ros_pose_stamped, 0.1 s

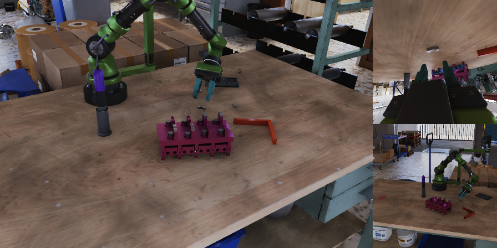R 283 267 57, 39 -57 -72, 81 59 -3, 40. Camera 1270 -463 631, -72 49 -49, 55 84 2
pose: {position: {x: 0.2831, y: 0.2668, z: 0.0566}, orientation: {x: 0.417, y: 0.829, z: -0.181, w: 0.325}}
gripper: {position: 0.0401}

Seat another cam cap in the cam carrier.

pose: {position: {x: 0.2792, y: 0.2714, z: 0.0455}, orientation: {x: 0.411, y: 0.829, z: -0.172, w: 0.339}}
